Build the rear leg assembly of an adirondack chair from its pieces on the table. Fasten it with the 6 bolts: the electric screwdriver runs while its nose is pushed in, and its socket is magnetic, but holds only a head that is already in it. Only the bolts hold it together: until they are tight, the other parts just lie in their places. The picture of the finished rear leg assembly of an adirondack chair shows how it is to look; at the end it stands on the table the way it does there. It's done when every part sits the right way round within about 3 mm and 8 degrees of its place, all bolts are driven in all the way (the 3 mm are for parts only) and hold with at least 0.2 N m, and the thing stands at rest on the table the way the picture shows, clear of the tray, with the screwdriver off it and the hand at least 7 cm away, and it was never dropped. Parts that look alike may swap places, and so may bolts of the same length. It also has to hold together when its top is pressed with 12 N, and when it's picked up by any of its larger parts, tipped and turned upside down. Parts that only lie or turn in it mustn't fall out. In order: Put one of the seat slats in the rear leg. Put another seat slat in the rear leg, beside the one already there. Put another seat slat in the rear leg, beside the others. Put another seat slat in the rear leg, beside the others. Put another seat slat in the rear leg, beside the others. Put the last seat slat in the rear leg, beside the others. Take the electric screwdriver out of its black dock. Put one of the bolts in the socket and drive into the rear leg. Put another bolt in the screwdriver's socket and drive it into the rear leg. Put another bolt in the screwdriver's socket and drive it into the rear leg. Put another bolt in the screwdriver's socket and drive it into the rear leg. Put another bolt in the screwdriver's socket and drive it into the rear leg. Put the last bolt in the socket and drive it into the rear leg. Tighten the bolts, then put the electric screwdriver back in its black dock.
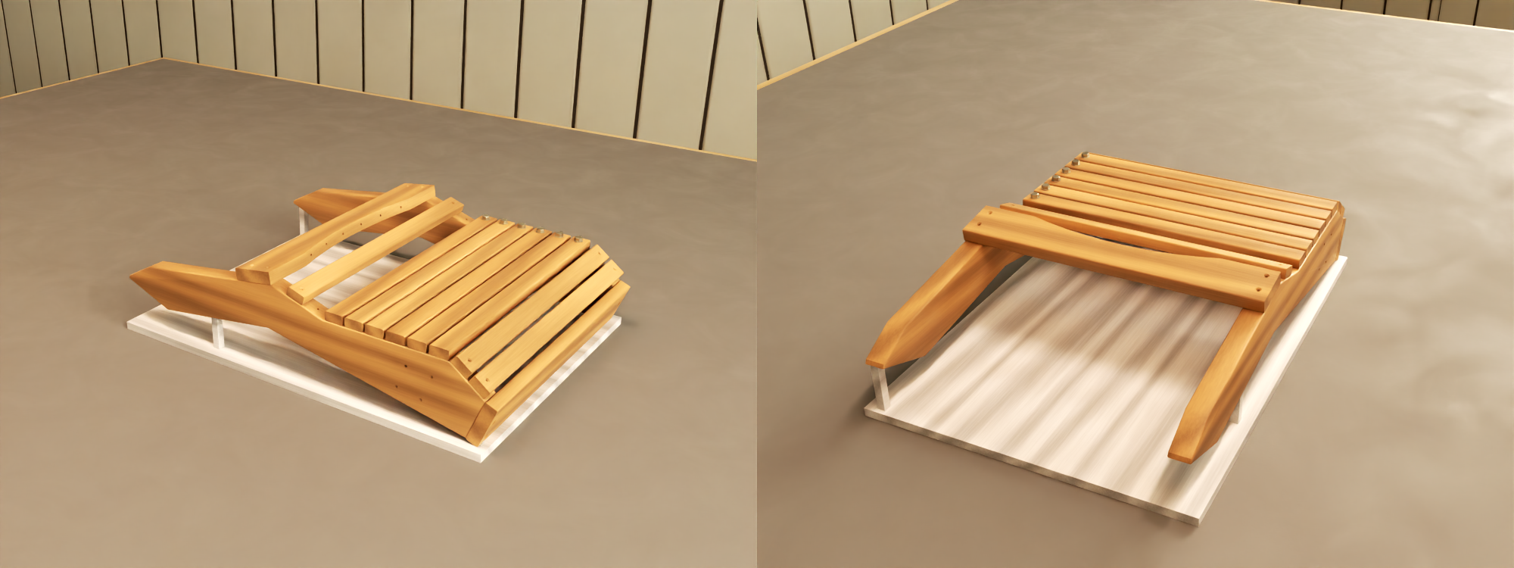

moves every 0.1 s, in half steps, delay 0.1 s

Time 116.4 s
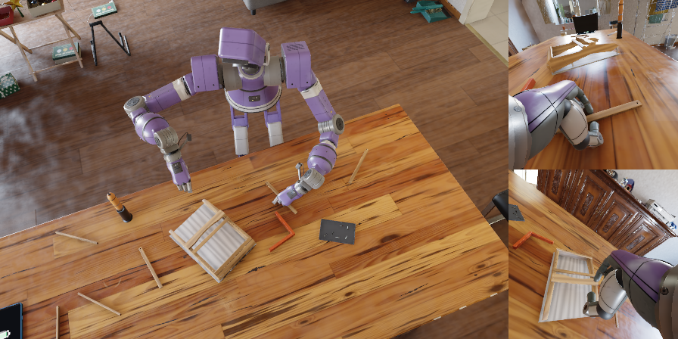C557 R409842446500600500534500406014t518527607i517567608m506544574r490540566e355816524 L500909465473591532577500564011t518472606i518437608m506455563r490457556e560866532

L496472496t500501500i500497500m500501505r500502504
L489452488m500502507r500501505
L481436479m500501508r500501505
L472426469m500500506r500501506
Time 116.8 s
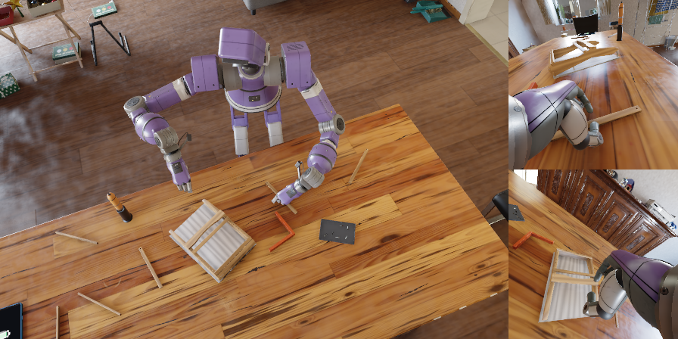C557 R409842446500600500534500406014t518527607i517567608m506544574r490540566e355816524 L499904464473591532577500564012t517473606i518435608m506456567r490458559e561865530

L473440470m500500505
L484468482r500501504
Lr500501502
hold
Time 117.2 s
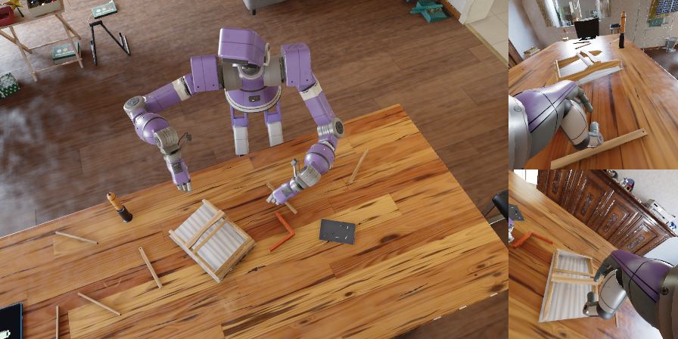C557 R409842446500600500534500406014t518527607i517567608m506544574r490540566e355816524 L495892459473591532577500564012t518473606i518434608m506457574r490459565e559862523

hold
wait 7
L500498500
hold
hold
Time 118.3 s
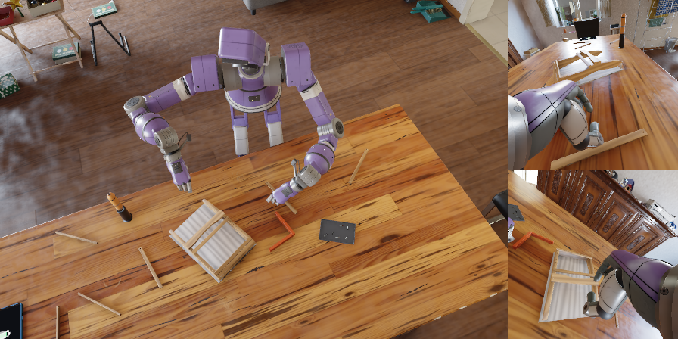C557 R409842446500600500534500406014t518527607i517567608m506544574r490540566e355816524 L495892459473591532577500564012t518473606i518434608m506457574r490460566e559862523

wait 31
L510500499500494500500
L521500497500484500500
L534502496500474500500
L544502495500468500500
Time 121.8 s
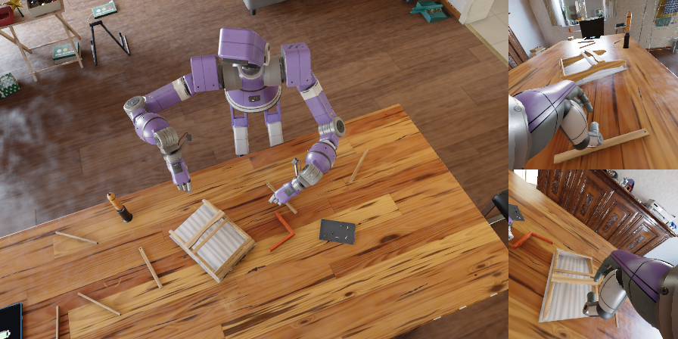C557 R409842446500600500534500406014t518527607i517567608m506544574r490540566e355816524 L497892459471591530572500569012t518473606i518434608m506457574r490460566e560862524

L551500494500464500500
L550500493500462500500
L551500494500460500500
L551500494500462500500
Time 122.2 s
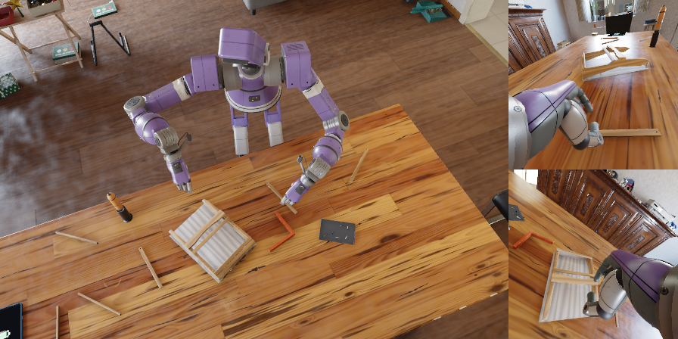C557 R409842446501600500534500406014t518527607i517567608m506544574r490540566e355816524 L508892457463591520548500588012t518473606i518434608m506457574r490460566e567863535

L550500493500462500500
L551500492500462500500
L551500492500462500500
L551500494500462500500
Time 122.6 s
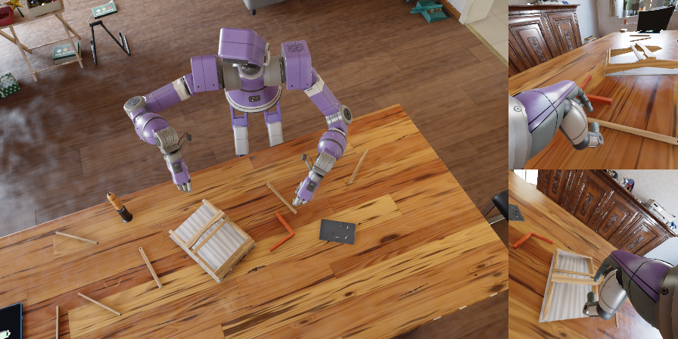C557 R409842446501600500534500406014t518527607i517567608m506544574r490540566e355816524 L517892455459591511527500596012t518473606i518434608m506457574r490460566e570863541

L551502494500462500500
L550502493500462500500
L551502492501462499500
L550500493501462499500
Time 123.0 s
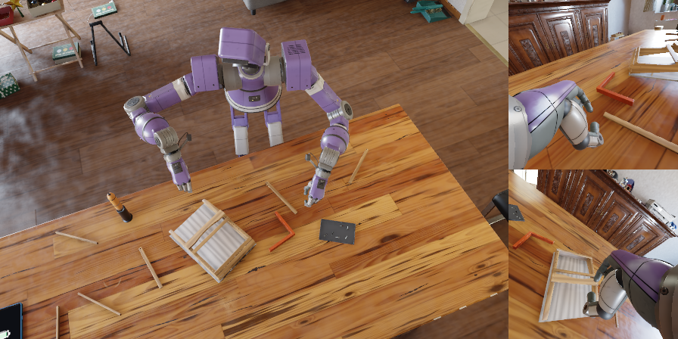C557 R409842446500600500534500406014t518527607i517567608m506544574r490540566e355816524 L528892453457590500500500600012t518473606i518434608m506457574r490460566e571863547

L550500493499462499500e487514522
L548502494499462499500
L550502493500462500500
L551500492500462500500
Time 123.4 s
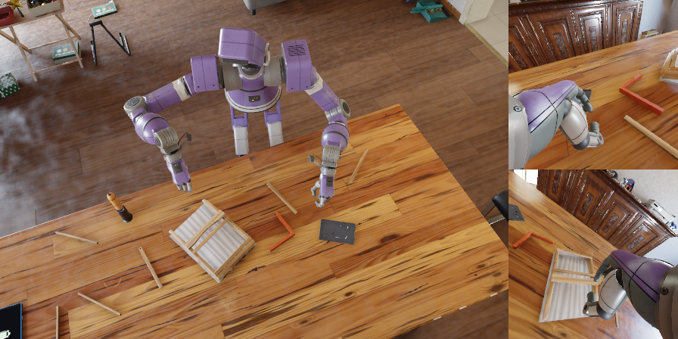C557 R409842446500600500534500406014t518527607i517567608m506544574r490540566e355816524 L540892451460591487470500595012t518473606i518434608m506457574r490460566e569866553

L550500493500462500500
L550498493501462499500
L548500494501462499500
L548500494499462499500
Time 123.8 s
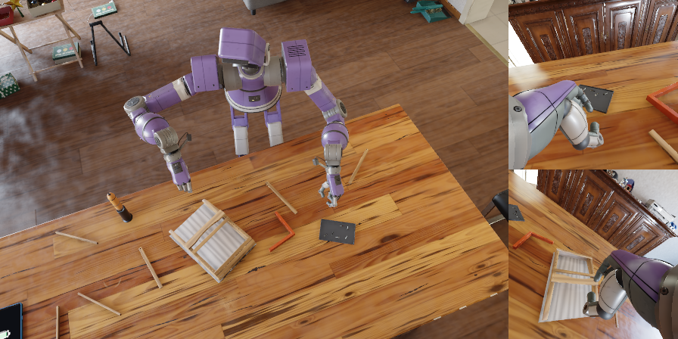C557 R409842446500600500534500406014t518527607i517567608m506544574r490540566e355816524 L549892450463591478448499585012t518473606i518434608m506457574r490460566e566868554

L548502494499462499500
L547500493500460500500
L546500491501462499500
L547502493501462499500
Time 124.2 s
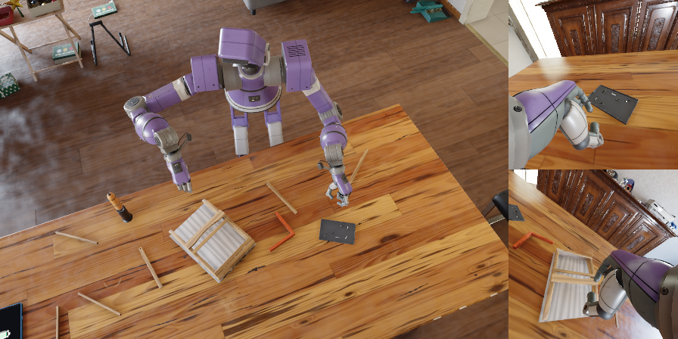C557 R409842446500600500534500406014t518527607i517567608m506544574r490540566e355816524 L561892448472591468424500565012t518473606i518434608m506457574r490460566e561871552

L547502493500462500500
L547502493500462500500
L549500491500462497500
L546500491500462497500
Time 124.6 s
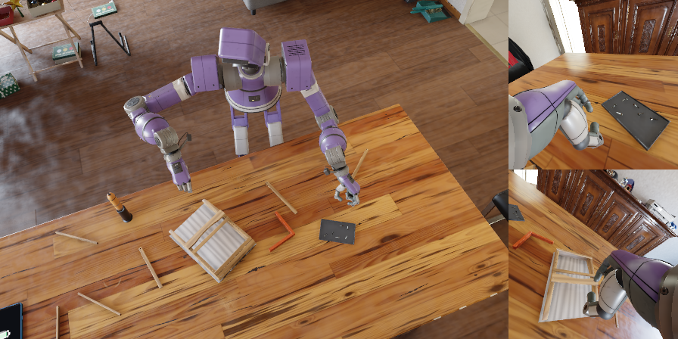C557 R409842446500600500534500406014t518527607i517567608m506544574r490540566e355816524 L570892447480590462411499546012t518473606i518434608m506457574r490460566e557873549

L547500490500462500500
L546500491500462500500
L549498491500460500500
L547500493501462499500e492492464
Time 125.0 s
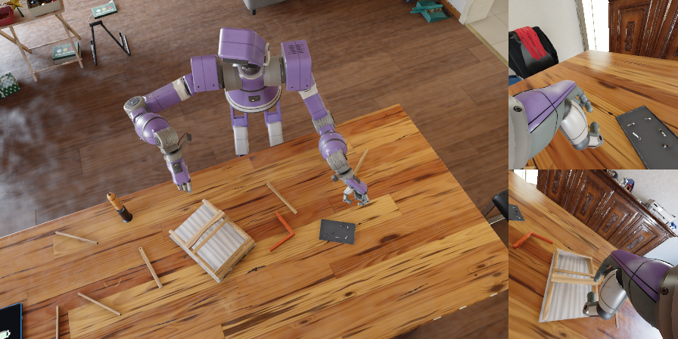C557 R409842446500600500534500406014t518527607i517567608m506544574r490540566e355816524 L580892445491591458402500520013t518473606i518434608m506457574r490460566e554873543

L549500491501462499500
L547500490500462497500
L540500491499468499500
L530500495500476500500
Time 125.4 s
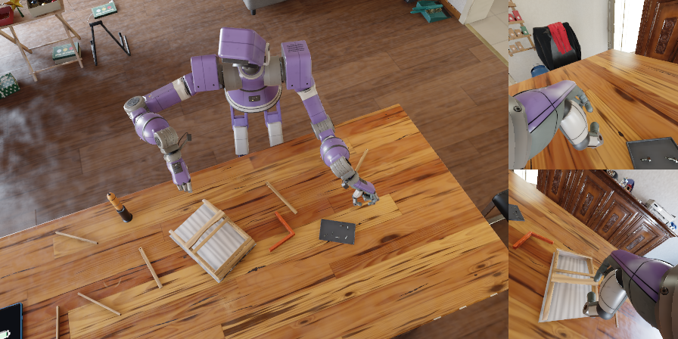C557 R409842446500600500534500406014t518527607i517567608m506544574r490540566e355816524 L590892443503591458400500493013t518473606i518434608m506457574r490460566e552871534

L519498497500484500500
hold
hold
hold
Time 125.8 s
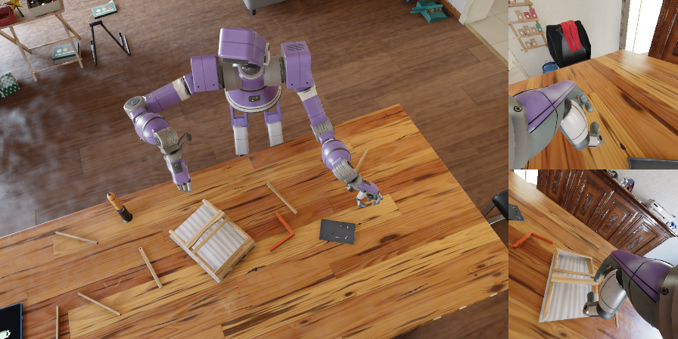C557 R409842446500600500534500406014t518527607i517567608m506544574r490540566e355816524 L594892442507591458401500484013t518473606i518434608m506457574r490460566e551870530

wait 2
B500499501
B500497502
L500500500 B500494503
L500500500 B500492504
B500489505
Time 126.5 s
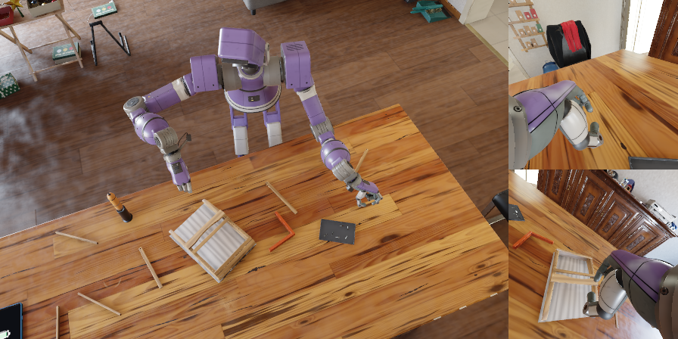C557 R409842446500600500534500406014t518527607i517567608m506544574r490540566e354816523 L593892443507591458401500484013t518473606i518434608m506457574r490460566e550870530

B500487507
B500484508
B500482509
B500479510
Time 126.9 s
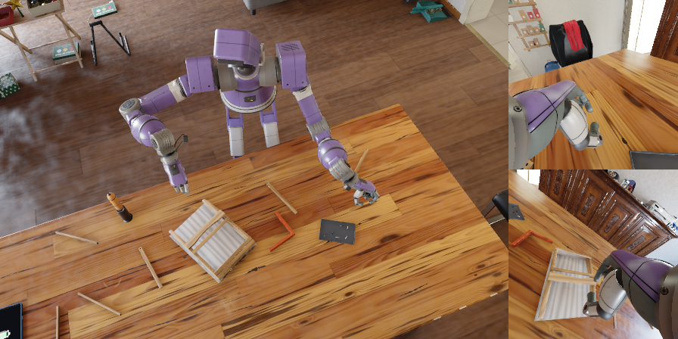C557 R405842444500600500536500407014t518527607i517567608m506544574r490540566e348816520 L590892445508591458402500482013t518473606i518434608m506457574r490460566e544870532

B501477512
B501475513
B500473514
B500472514
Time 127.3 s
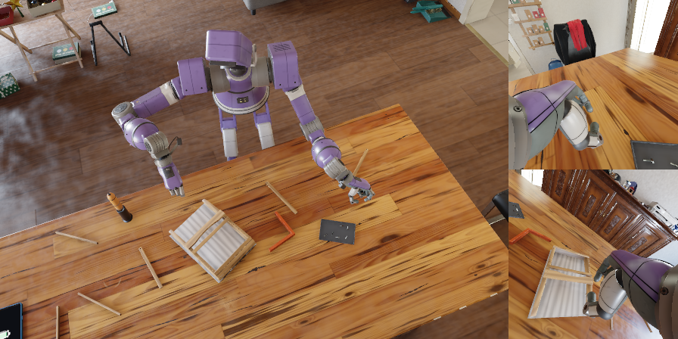C557 R401842441500600500539500408014t518527607i517567608m506544574r490540566e342816516 L586892447509591458402500479013t518473606i518434608m506457574r490460566e538870533

B500469516
B501467517
B501466518
B501465518
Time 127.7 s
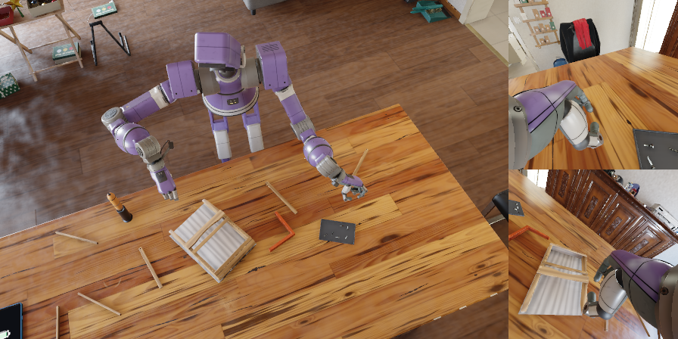C557 R394842436500600500544500410014t518527607i517567608m506544574r490540566e330816506 L578892452511591459404500474013t518473606i518434608m506457574r490460566e524870535

B501464518
B501461520
B500461520
B500460521
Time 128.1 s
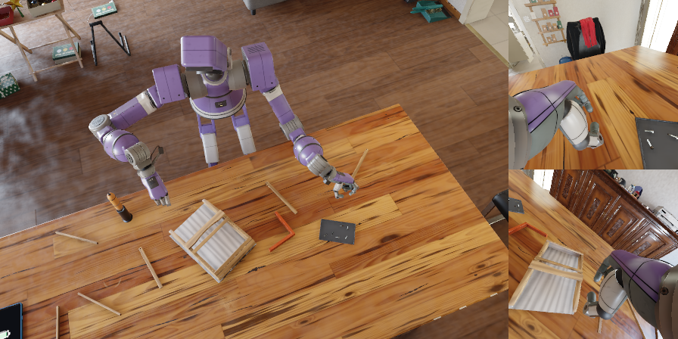C557 R386842430500600500549500413014t518527607i517567608m506544574r490540566e319816497 L569892456513591460405500469013t518473606i518434608m506457574r490460566e511870536

B501460521
B501459521
B501458521
B501457522
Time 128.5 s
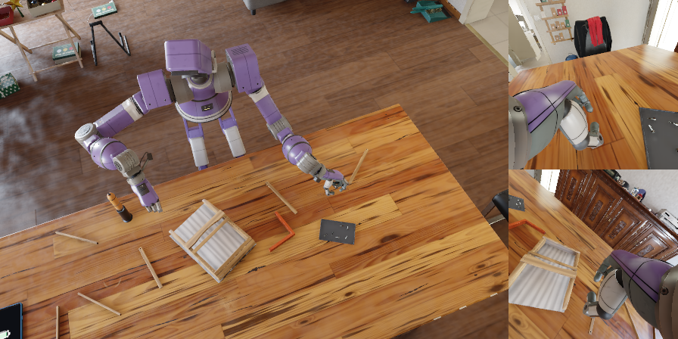C557 R378842423500600500554500416014t518527607i517567608m506544574r490540566e307816486 L559892460516591461407500463013t518473606i518434608m506457574r490460566e496870536

B501456522
B501457522
B501457522
B501458522
